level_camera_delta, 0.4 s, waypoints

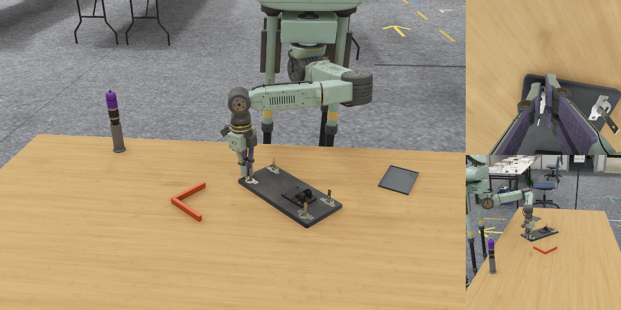R 34 750 1208, 8 100 -3, 65 -3 76, 5. Base. Camera 788, 0 50 87, 100 1 0

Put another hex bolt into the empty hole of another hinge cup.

R500503499500500500495 B500500500
